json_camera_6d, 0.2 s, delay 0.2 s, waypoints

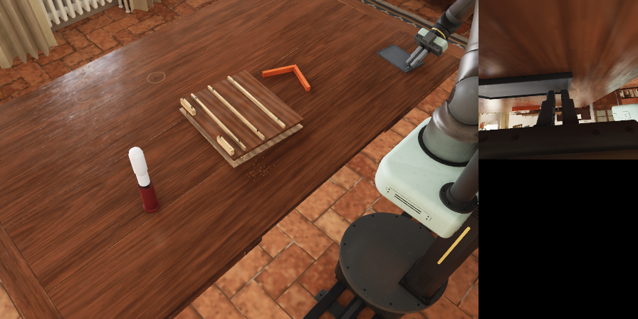R 641 -360 1513, -66 73 16, 57 63 -52, 9. Base. Camera 963, 0 -63 -77
{"arm": {"position": [0.641, -0.360, 1.513], "rotation": [0.486, 0.251, 0.837, 0.574, 0.631, -0.522], "gripper": 0.009}, "base": [0.000, 0.000, 0.000]}

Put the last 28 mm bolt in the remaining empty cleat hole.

{"arm": {"position": [0.640, -0.359, 1.517], "rotation": [0.487, 0.247, 0.838, 0.573, 0.633, -0.520], "gripper": 0.009}, "base": [0.000, 0.001, 0.000]}
